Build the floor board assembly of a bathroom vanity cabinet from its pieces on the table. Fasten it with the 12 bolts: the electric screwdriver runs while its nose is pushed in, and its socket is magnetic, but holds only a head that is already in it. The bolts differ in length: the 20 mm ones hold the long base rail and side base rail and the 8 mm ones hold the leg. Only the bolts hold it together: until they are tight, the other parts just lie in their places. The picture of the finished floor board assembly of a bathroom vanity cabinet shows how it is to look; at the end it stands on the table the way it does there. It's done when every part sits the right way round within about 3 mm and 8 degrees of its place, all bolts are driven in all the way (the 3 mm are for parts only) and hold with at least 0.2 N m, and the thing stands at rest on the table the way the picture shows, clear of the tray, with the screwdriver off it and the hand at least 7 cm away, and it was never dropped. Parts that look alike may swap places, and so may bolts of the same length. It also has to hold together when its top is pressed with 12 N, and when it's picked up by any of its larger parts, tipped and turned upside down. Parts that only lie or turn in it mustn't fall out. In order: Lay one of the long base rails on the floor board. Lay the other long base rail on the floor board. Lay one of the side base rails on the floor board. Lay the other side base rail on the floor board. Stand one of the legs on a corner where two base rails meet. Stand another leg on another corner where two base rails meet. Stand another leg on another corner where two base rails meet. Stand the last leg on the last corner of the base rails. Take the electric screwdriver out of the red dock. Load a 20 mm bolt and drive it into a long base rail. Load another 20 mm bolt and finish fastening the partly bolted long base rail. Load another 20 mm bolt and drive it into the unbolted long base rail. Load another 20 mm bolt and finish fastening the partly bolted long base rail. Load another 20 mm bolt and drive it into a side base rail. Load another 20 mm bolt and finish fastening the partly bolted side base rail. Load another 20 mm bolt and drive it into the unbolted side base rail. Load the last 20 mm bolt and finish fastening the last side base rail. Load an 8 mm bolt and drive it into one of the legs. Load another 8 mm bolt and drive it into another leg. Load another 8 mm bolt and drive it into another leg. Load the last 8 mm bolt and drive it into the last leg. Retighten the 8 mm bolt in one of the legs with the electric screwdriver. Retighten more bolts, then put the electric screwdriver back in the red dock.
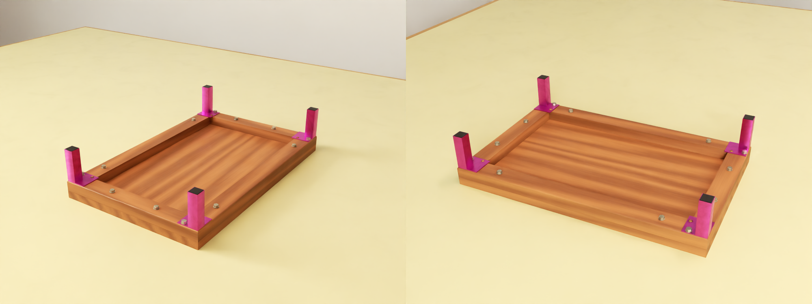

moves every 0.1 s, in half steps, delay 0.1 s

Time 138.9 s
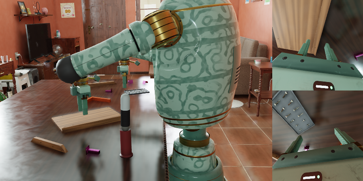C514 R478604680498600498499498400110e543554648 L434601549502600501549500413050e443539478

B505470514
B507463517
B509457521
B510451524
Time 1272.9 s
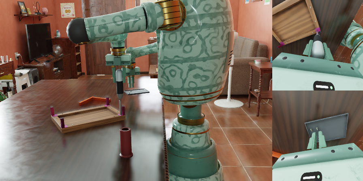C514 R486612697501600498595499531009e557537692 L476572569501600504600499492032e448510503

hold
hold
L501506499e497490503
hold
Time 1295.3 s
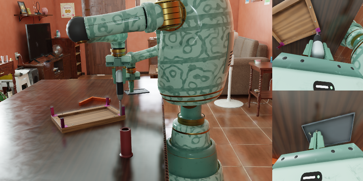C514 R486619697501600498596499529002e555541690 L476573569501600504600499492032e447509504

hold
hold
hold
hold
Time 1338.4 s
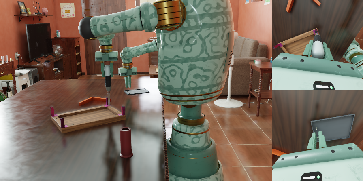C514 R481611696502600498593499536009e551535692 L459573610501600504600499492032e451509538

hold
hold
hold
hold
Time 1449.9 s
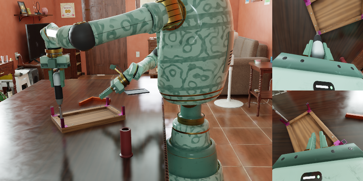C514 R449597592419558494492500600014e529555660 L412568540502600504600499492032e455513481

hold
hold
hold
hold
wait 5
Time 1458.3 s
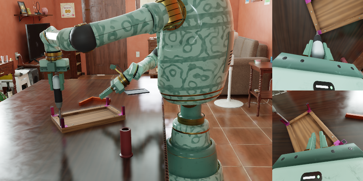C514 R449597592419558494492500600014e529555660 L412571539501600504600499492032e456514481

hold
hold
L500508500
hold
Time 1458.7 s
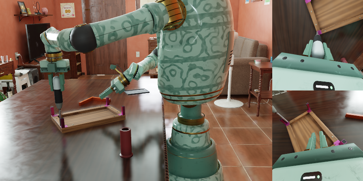C514 R449597592419558494492500600014e529555659 L412572539501600504600499492032e456515481

hold
hold
hold
L503508500
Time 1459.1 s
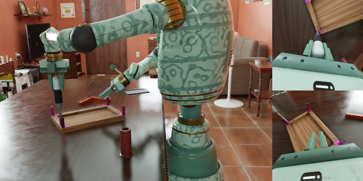C514 R449597592419558494492500600014e529555659 L412572539502600504600499492032e455515481

L503510500
hold
hold
L500510500
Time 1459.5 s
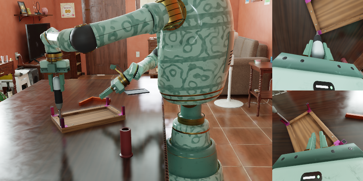C514 R449597592419558494492500600014e529555660 L412572539501600504600499492032e456515481

hold
L503510500
L503510500
hold
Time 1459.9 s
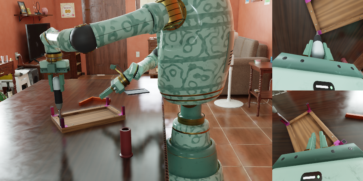C514 R449597592419558494492500600014e529555660 L412573539501600504600499492032e455515481

L500512500
hold
hold
hold
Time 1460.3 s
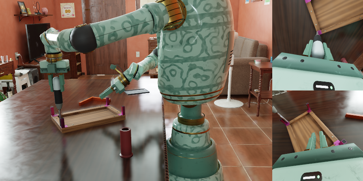C514 R449596592419558494492500600014e529555660 L412573539502600504600499492032e455515481

hold
L503510500
hold
hold
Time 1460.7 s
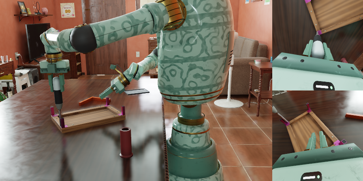C514 R449597592419558494492500600014e529555660 L412573539501600504600499492032e455515481

L501512499
hold
hold
hold
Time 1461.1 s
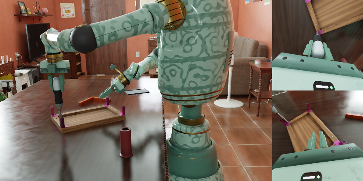C514 R449596592419558494492500600014e529555660 L412573539501600504600499492032e456515481

hold
hold
hold
hold
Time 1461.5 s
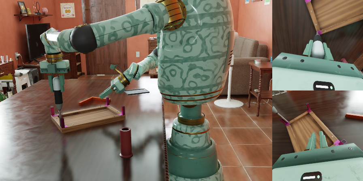C514 R449597592419558494492500600014e529555660 L412573539501600504600499492032e456515481

hold
hold
hold
hold
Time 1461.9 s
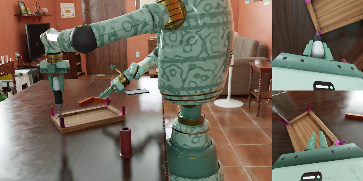C514 R449596592419558494492500600014e529555660 L412573539501600504600499492032e456515481

hold
hold
hold
hold
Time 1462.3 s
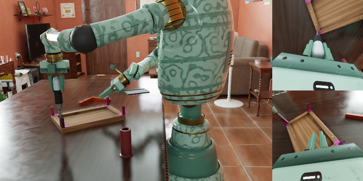C514 R449596592419558494492500600014e529555660 L412573539501600504600499492032e456515481

hold
hold
hold
hold
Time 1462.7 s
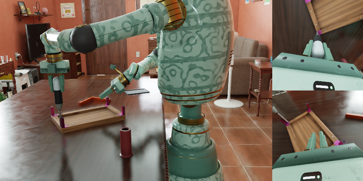C514 R449596592419558494492500600014e529555660 L412573539501600504600499492032e456515481

hold
hold
hold
hold
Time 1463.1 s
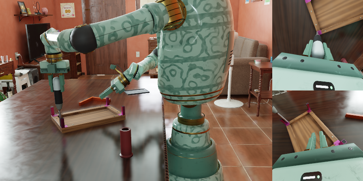C514 R449596592419558494492500600014e529555660 L412573539501600504600499492032e456515481

hold
hold
hold
hold
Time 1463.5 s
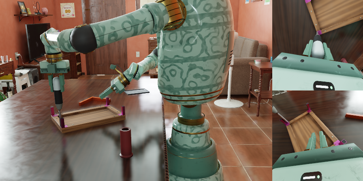C514 R449596592419558494492500600014e529555660 L412573539501600504600499492032e456515481

hold
hold
hold
hold
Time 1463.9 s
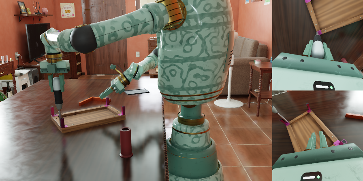C514 R449596592419558494492500600014e529555660 L412573539501600504600499492032e456515481

hold
hold
hold
hold
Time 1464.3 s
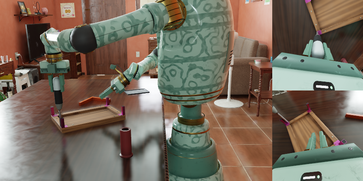C514 R449596592419558494492500600014e529555660 L412573539501600504600499492032e456515481

hold
hold
hold
hold
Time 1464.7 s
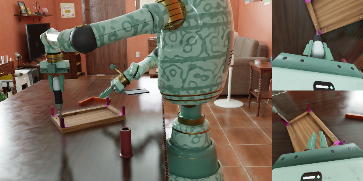C514 R449596592419558494492500600014e529555660 L412573539501600504600499492032e456515481

hold
hold
hold
hold
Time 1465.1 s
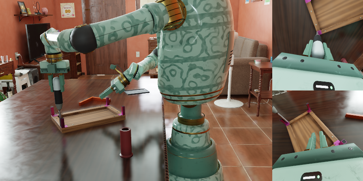C514 R449596592419558494492500600014e529555660 L412573539501600504600499492032e456515481

hold
hold
hold
hold
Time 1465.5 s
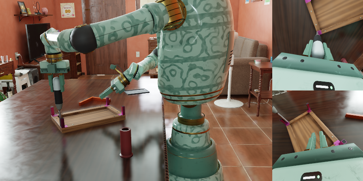C514 R449596592419558494492500600014e529555660 L412573539501600504600499492032e456515481

hold
hold
hold
hold
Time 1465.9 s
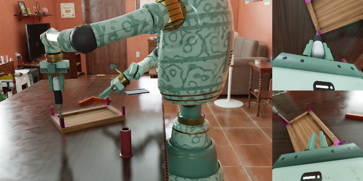C514 R449596592419558494492500600014e529555660 L412573539501600504600499492032e456515481

hold
hold
hold
hold
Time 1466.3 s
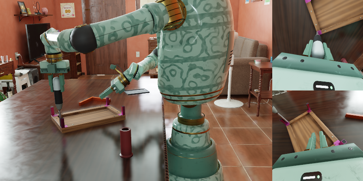C514 R449596592419558494492500600014e529555660 L412573539501600504600499492032e456515481

hold
hold
hold
hold
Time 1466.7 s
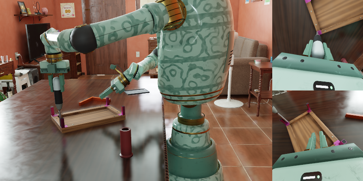C514 R449596592419558494492500600014e529555660 L412573539501600504600499492032e456515481

hold
hold
hold
hold
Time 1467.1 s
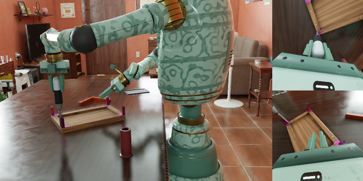C514 R449596592419558494492500600014e529555660 L412573539501600504600499492032e456515481

hold
hold
hold
hold
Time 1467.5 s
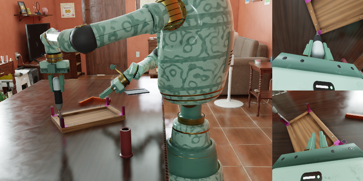C514 R449596592419558494492500600014e529555660 L412573539501600504600499492032e456515481

hold
R499500499500500500503
R496502498500498497500
R494504500503494492492
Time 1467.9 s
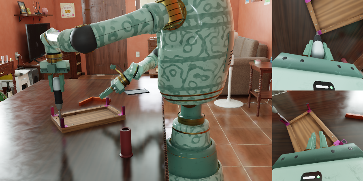C514 R449596592419558494492500600017e529555659 L412573539501600504600499492032e456515481

R490510498505488482500
R486514497505482473492
R483518496506480468500
R482522498507478466500
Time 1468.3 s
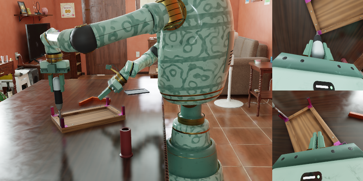C514 R447598591427568489484498599004e524550661 L412573539501600504600499492032e456515481

R485526498504482472500 L501506501
R490534501504488480500 L501500501
R496542501502494490500 L501498501
R501544501
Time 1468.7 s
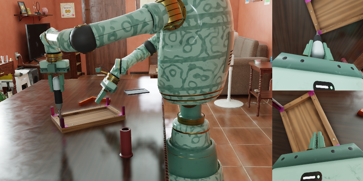C514 R444605591444581484471499596004e515543660 L412572539502600503600499492032e455515481

R504542502
R501536501500500500500
R501528499 L501508499
R501518499 L501514499
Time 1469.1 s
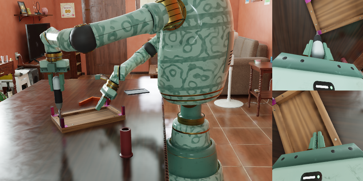C514 R444614591446582483470500596004e516546657 L412572539501600503600499492032e455515481

R500510500 L503514500
R500506500
hold
L500510500
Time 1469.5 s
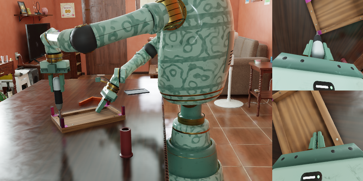C514 R445616591445582483470500596004e517547656 L412573539501600504600499493032e456515481

hold
hold
hold
hold
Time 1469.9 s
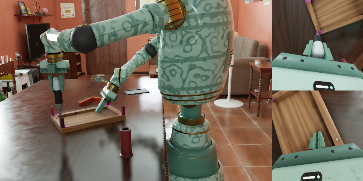C514 R445616591445582483470500596004e517547656 L412573539501600504600499492032e455515481

hold
hold
hold
L501490501
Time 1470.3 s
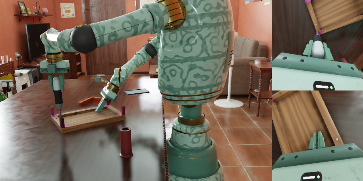C514 R445616591445582483470500596004e517547656 L412573539501600504600499492032e455515481

L501448501
L507422505
L519422509
L537448520
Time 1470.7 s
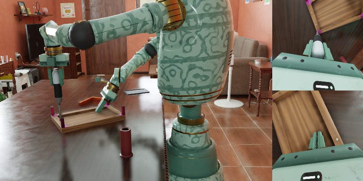C514 R444616591445582483470500596004e517547656 L413564539501600504600499492032e455511480

L555470528
L572486534
L579492539
L580496540
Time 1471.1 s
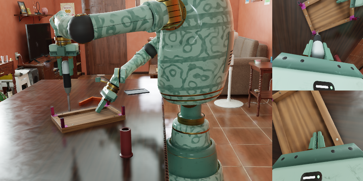C514 R444616591445582483470500596004e517547656 L424556545501600504600499492032e455507479

L580498540
L580496540
L580496540
L579496539
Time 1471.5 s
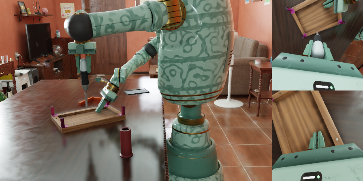C514 R444616591445582483470500596004e517547656 L441556554501600504600499492032e453506482

L579496539
L580498540
L580500540
L575502537
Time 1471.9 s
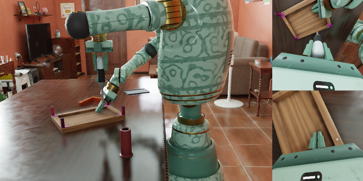C514 R444616591445582483470500596004e517547656 L459556562501600504600499492032e450504490

L566506534
L553514525
L532526514
L517536506
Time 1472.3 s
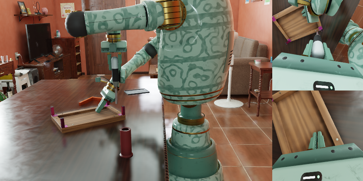C514 R444616591445582483470500596004e517547656 L473558569501600504600499492032e448504501

L504540504
L499536501
L500524500
L500512500
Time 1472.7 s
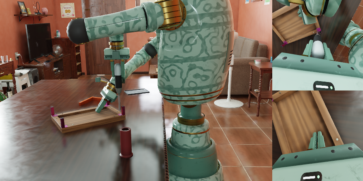C514 R444616591445582483470500596004e517547656 L475566571501600504600499492032e448511503

hold
hold
hold
hold
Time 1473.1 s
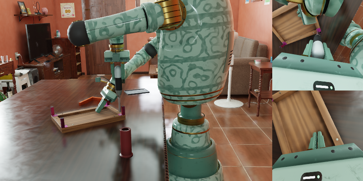C514 R444616591445582483470500596004e517547656 L475568571501600504600499492032e448512503

hold
hold
hold
hold
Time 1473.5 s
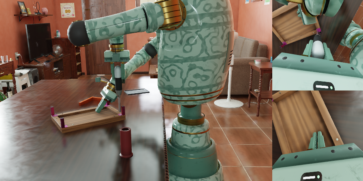C514 R444616591445582483470500596004e517547656 L475568571501600504600499492032e448512503

hold
hold
hold
hold
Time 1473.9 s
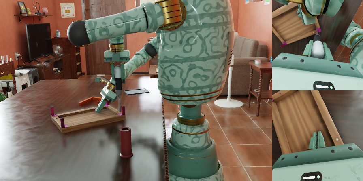C514 R444616591445582483470500596004e517547656 L475568571501600504600499492032e448512503

hold
hold
hold
hold
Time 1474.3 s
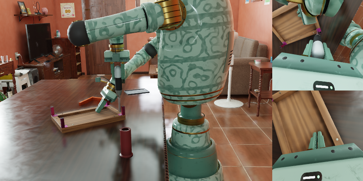C514 R444616591445582483470500596004e517547656 L475568571501600504600499492032e448512503

hold
hold
hold
hold
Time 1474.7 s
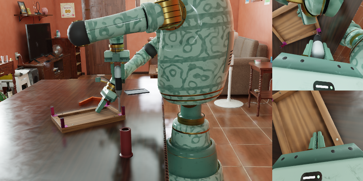C514 R444616591445582483470500596004e517547656 L475568571501600504600499492032e448512503

hold
hold
hold
hold
